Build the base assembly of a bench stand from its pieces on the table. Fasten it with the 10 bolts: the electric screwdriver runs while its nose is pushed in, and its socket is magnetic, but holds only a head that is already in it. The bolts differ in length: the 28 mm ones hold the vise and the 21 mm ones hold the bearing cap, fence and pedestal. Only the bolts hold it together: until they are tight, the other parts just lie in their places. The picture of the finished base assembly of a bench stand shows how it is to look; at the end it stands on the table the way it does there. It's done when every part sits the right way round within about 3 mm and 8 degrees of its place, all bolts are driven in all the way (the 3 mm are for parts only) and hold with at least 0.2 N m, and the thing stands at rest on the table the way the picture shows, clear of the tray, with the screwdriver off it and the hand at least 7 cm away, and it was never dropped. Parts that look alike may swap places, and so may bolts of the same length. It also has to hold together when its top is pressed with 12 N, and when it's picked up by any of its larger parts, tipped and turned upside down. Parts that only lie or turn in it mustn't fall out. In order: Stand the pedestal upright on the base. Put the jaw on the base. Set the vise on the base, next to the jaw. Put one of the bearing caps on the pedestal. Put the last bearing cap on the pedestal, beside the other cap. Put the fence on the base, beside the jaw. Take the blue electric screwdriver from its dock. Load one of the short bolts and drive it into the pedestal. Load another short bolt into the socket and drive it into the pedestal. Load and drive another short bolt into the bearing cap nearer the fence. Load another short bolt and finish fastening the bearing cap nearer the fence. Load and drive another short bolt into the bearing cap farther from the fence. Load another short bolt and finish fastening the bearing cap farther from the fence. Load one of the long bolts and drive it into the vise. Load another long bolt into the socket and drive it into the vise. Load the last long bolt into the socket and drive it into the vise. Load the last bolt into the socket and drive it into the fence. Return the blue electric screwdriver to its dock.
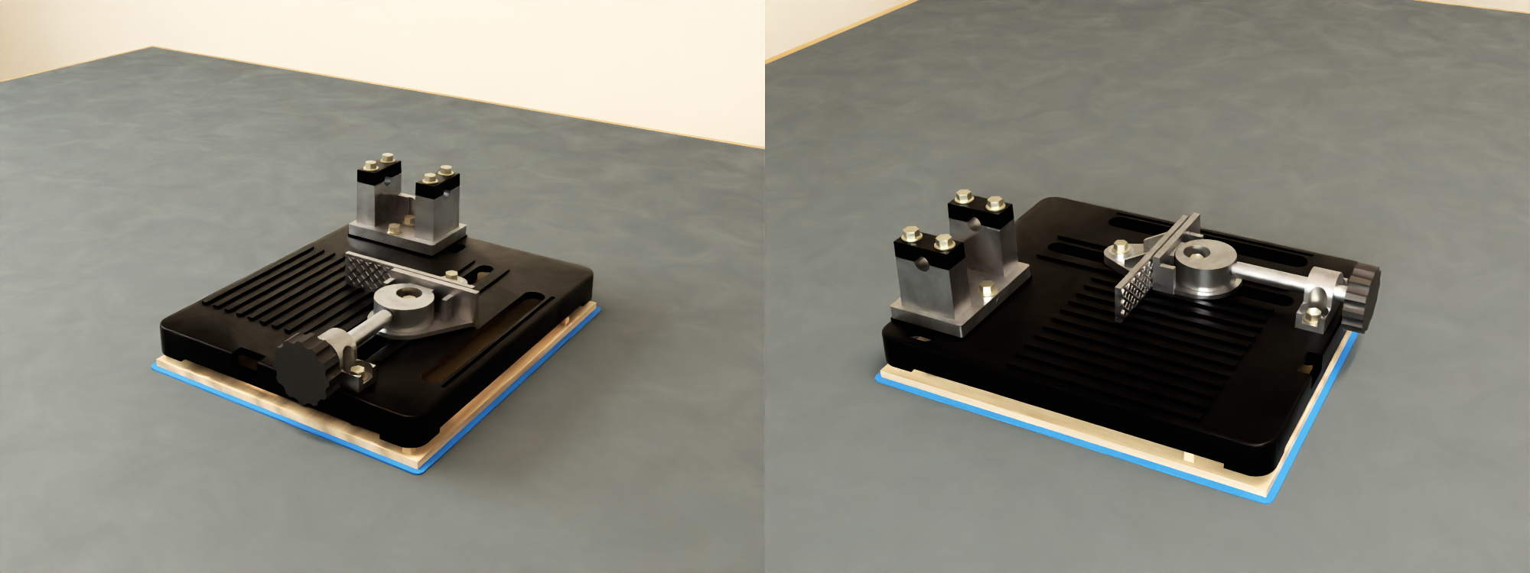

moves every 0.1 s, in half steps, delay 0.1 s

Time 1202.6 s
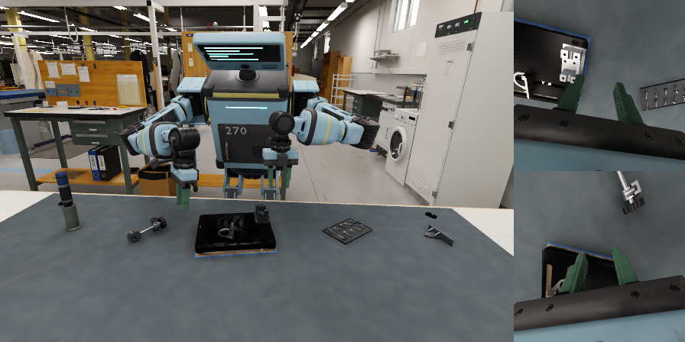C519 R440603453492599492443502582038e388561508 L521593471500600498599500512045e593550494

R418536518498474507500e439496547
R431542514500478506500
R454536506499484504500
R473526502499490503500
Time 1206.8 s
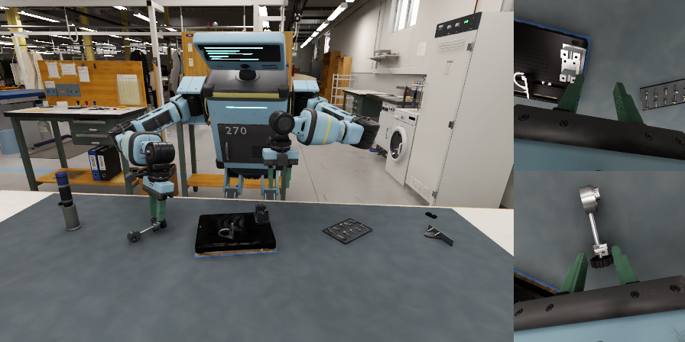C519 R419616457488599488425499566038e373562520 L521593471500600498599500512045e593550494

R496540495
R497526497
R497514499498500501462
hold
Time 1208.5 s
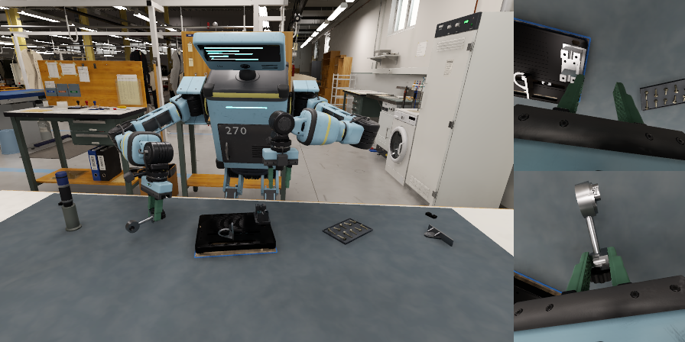C519 R418615455488598487425499566026e373563520 L521593471500600498599500512045e593550494

hold
hold
hold
hold
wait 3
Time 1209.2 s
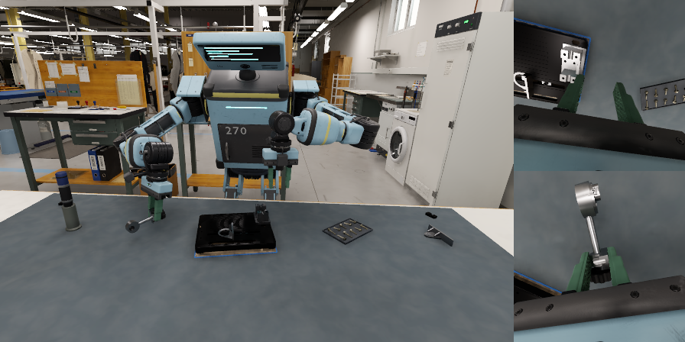C519 R418615456488598487425499566026e376570522 L521593471500600498599500512045e593550494

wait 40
R503496501 L498496501
R508482506501494496500 L492482501500500506500
R520464510501486489500 L479466500500498515500
R536444520502476479500 L461448502502498527500
R554430531501468470500 L439438505503498537477
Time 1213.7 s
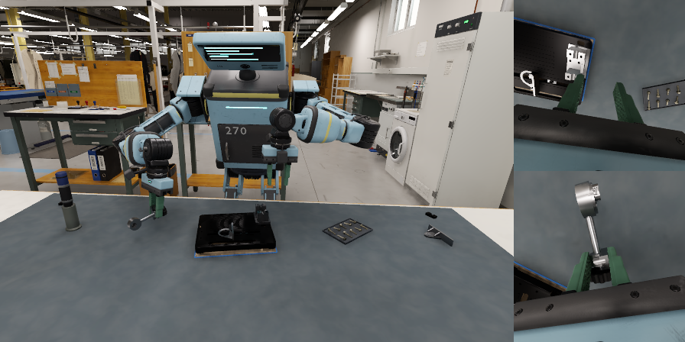C519 R420611457492599487422502562026e375570522 L518589471495600498599505513045e593549494

R569428539499460465500 L418438507504496547500
R577434545496456461500 L404448510506496553500
R585438549493454458500 L394460509508498556500
R588442552490454457500e492506515 L392472509507498554500
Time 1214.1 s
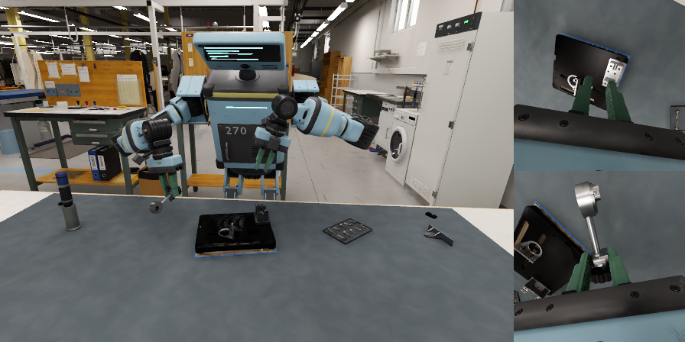C519 R434597465520597488411523538026e372568524 L502577473463593501592536516022e592551494

R590446553486454456500 L397488508507496548500
R592450551484456455500 L408500506505498542500
R592462544480458456500 L432510505503498530500
R586472538479464461500 L459510503502498518500
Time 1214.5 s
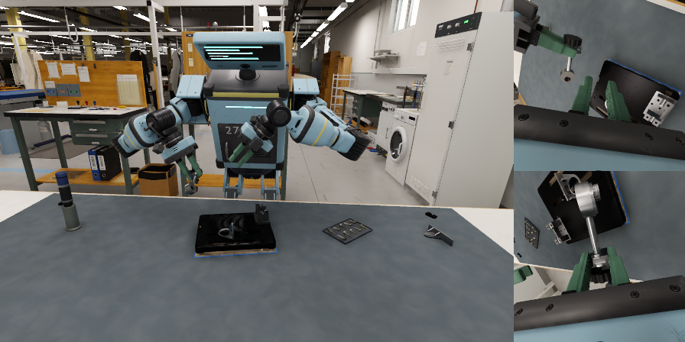C519 R453585476553584491416553504026e372571527 L480573474433574504573565520022e585561494

R565484527484474469500 L482506502
R543492516490484480500
R521496508494492489500
L500502500
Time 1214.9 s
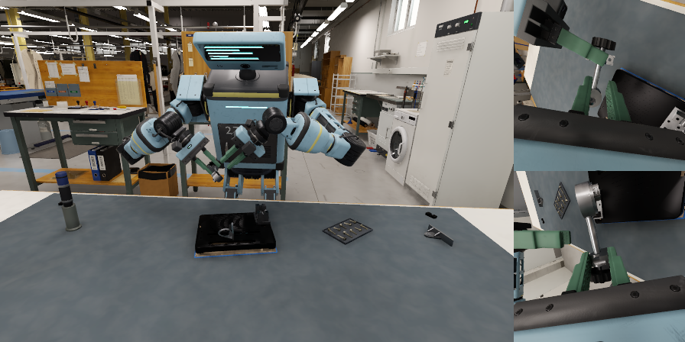C519 R467581482572569495431570481026e375578529 L475574475427568504567571521022e583565494

hold
hold
hold
R500500500
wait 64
L498500501
L492508501
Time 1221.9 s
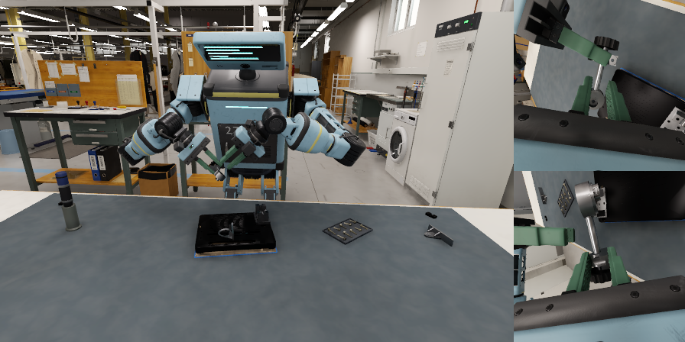C519 R468581482573568495432571479026e375579529 L475574475427568504568571521022e583565494

L484516501502502499500
L477522501
L475522502
L477520501
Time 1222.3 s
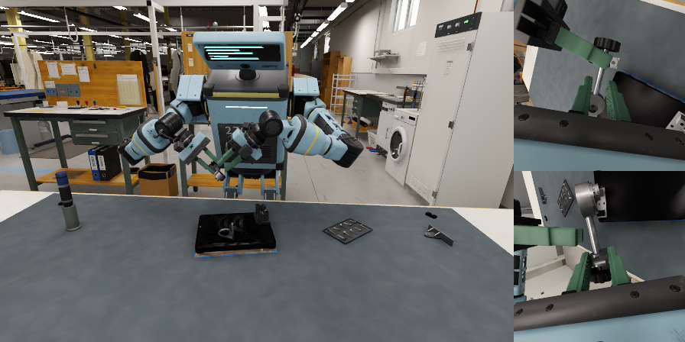C519 R468581482573568495432571480026e375578529 L472577475427568506568570521022e580566494

L482516502
L490510501
L494506502500500500478
hold
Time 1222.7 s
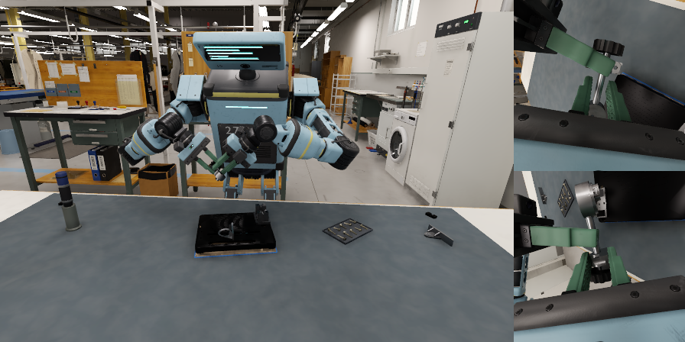C519 R468581482573568495432571479026e375578529 L468581475427568506568570521022e577568494

hold
hold
R500500500
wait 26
R500500500500500500515
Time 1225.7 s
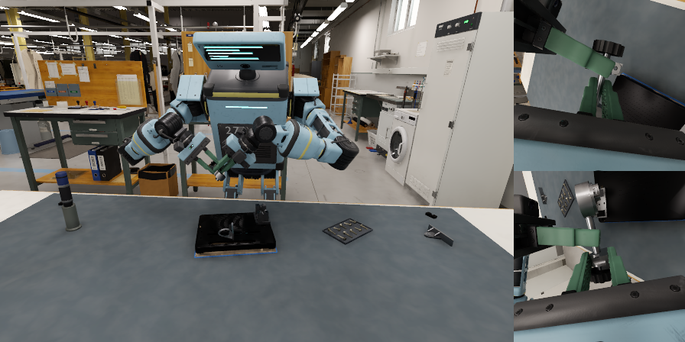C519 R468581482573568495432571479026e375579529 L467581475427569506568570521009e577568494

R500500500500500500512
hold
hold
R496496499
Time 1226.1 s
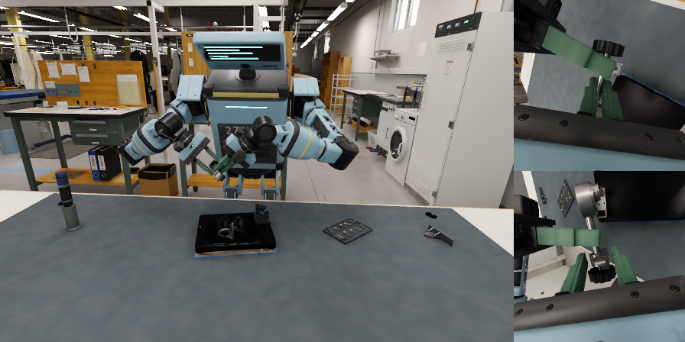C519 R468581482573568495432571479038e375579529 L467581475427569506568570521009e577568494

R485486500
R472478503 L501500496504496499500
R456472506 L503500489511490494500
R440476504 L504502480517480488500
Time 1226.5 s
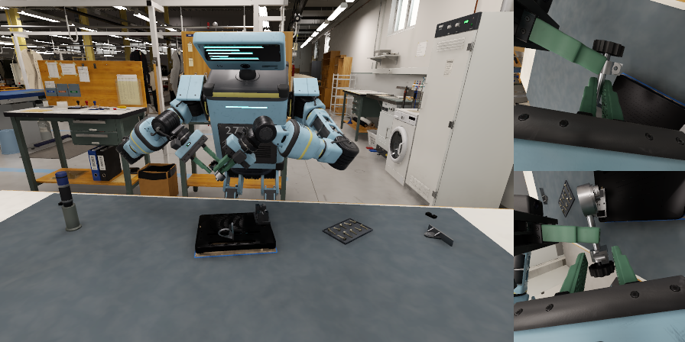C519 R465579482573568495432571479038e373577530 L468581475428569505568570522009e577568494

R430490505 L507506464526466481500
R434502504 L505512456533456477500
R451506503 L499520452536452476500
R471504501 L498526446534448475500
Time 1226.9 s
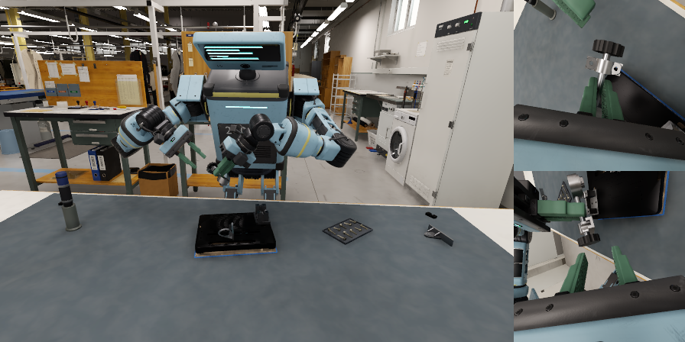C519 R451576483573568495432571479038e365573538 L469583468435576504567555550009e573564491

L497528444532446475500
R498500501 L496532442528444476500
L494536443526442477500
L493542446524442478500
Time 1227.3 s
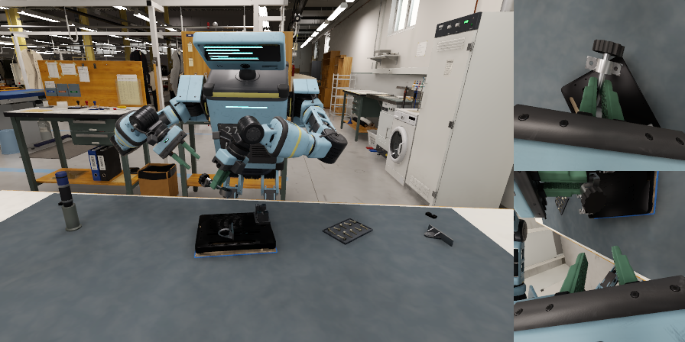C519 R448576483573568495432571479038e364572540 L468589456450586501548527584009e563560488

L493546446522442476500
L495556451518442477500
L495566458515444481500
L497568470510456486500
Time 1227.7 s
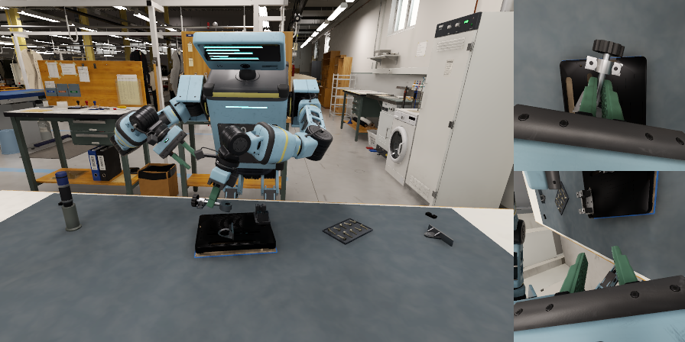C519 R447576483573568495432571479038e364572540 L466600445466594499510505599009e549557487

L499556484506476492500
L500536494
L500516500499498498500
hold
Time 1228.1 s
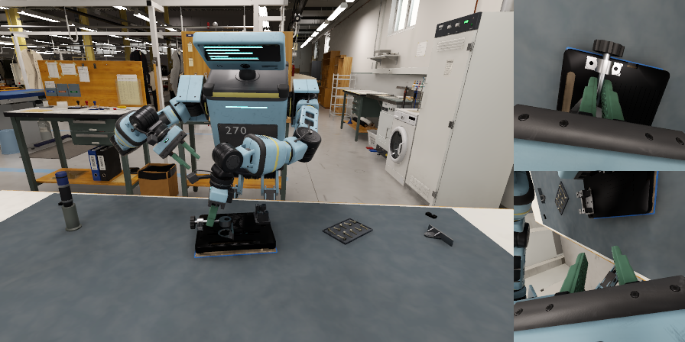C519 R448576483573568495432571479038e364572540 L466611440473596497488499599009e542559488

L500498500500500500500
hold
hold
hold
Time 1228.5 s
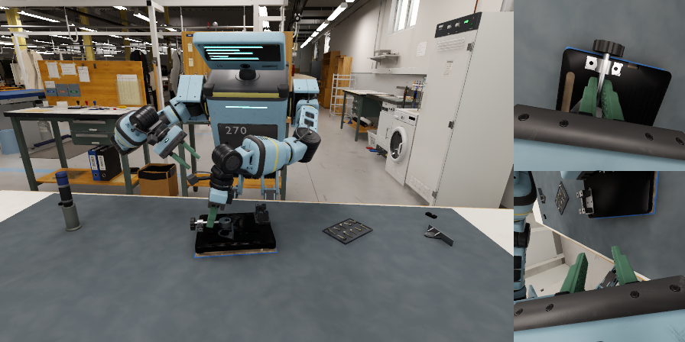C519 R448576483573568495432571479038e364572540 L466612441473596497488500599009e542560488

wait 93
L500500500
L498506501498500501500
L494512502496500499500
L496518501
L498518501
L502514499
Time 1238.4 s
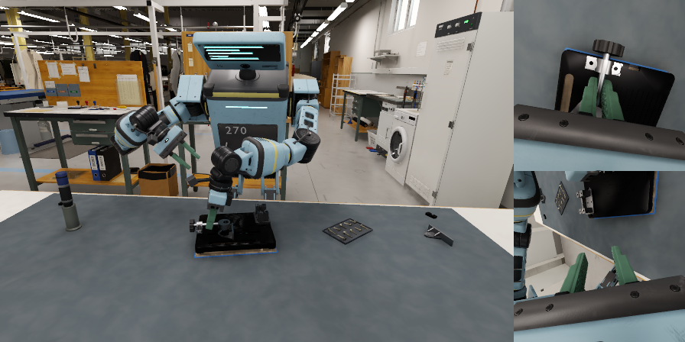C519 R448576483573568495432571479038e364572540 L465614441474596495488502599009e541561489

L504508501
L506504500
L506502500
L504502501
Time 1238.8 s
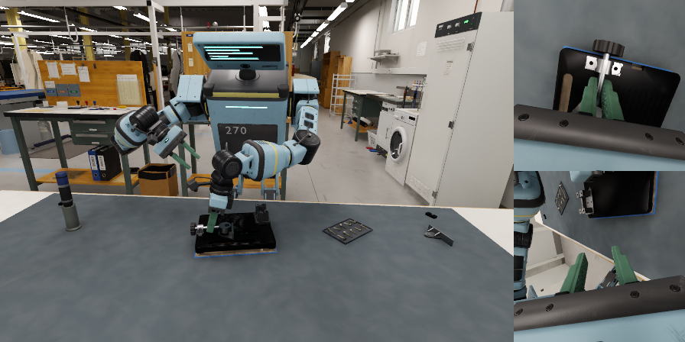C519 R448576483573568495432571479038e364572540 L466617441474596495488502599009e542562489

L502504499
L500504500
L498502501
L499502498
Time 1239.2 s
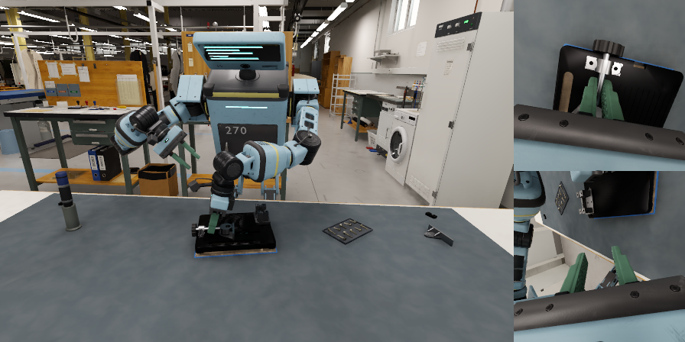C519 R448576483573568495432571479038e364572540 L466617441474596495488501599009e542562489

L499502498
hold
L501500502
hold
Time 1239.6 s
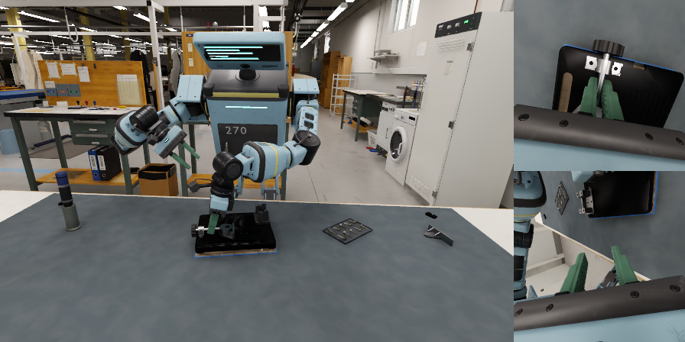C519 R448576483573568495432571479038e364572540 L466618441474596495488501599009e542562489

L501502502
hold
hold
L500500500
